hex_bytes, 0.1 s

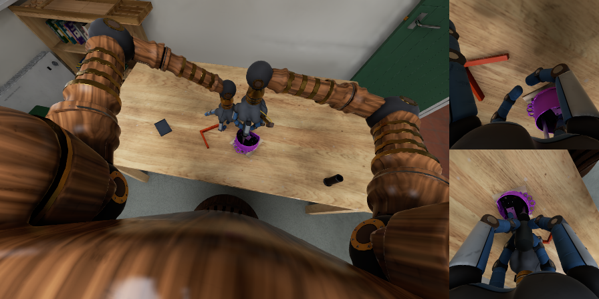R 105 608 408, -1 100 -1, -98 -1 18, 30, tips 0 -25 177, 24 0 177, 0 24 178, -25 0 178. L 10 778 531, -1 100 0, 50 1 87, 16, tips 0 18 163, 146 0 158, 0 -18 163, -146 0 158. Base. Camera 833, 0 90 43, 100 0 0

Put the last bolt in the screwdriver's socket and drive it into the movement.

800800800800800800EC18008008007F48097FF800800800800800800800800800800800800EB1800800800800800800800800800800800800800800800
